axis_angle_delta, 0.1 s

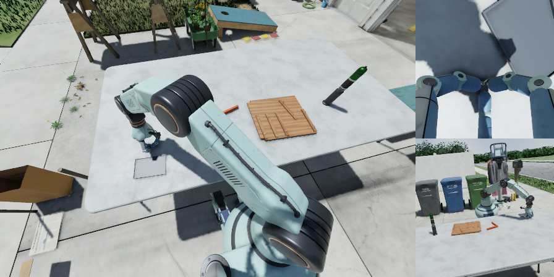R 390 407 11, -32 5 -95, -36 92 17, 13, tips 0 -14 133, 12 7 133, -13 7 133. Base. Head -14 62. Camera 41 194 650, 46 -11 -88, -24 -97 0

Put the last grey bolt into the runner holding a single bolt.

position: -0.2 -0.1 -0.9; rotation: -0.20 0.07 -0.98 0.3; gripper: 1.3; thumb: 0.0 0.0 0.0; index: 0.0 0.0 0.0; middle: 0.1 0.0 0.0
head: -0.1 -0.1
